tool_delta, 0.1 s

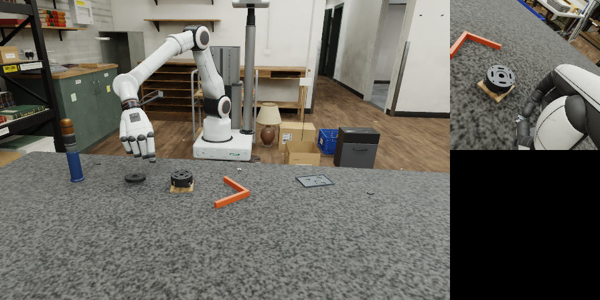R -259 417 951, 14 99 3, 31 -2 -95, 0, tips 25 50 155, 26 79 157, 9 64 89, -14 61 79, -31 60 72. Base. Camera 487, 0 36 93, 100 -1 0

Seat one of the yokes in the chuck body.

R516539494503489484501t500507497i501494497m500500500r500500500l501500500 B500500500
